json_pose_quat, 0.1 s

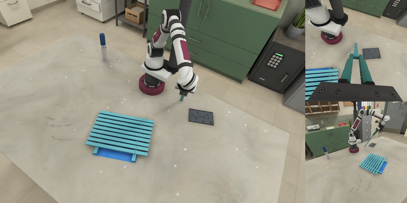R 165 266 265, -58 -15 -80, -26 97 0, 17. Camera 809 435 902, -59 -30 -75, -54 84 9
{"arm": {"position": [0.165, 0.266, 0.265], "rotation": [0.313, 0.124, -0.941, 0.041], "gripper": 0.017}}

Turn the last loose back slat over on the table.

{"arm": {"position": [0.201, 0.276, 0.232], "rotation": [0.301, 0.126, -0.945, 0.035], "gripper": 0.016}}
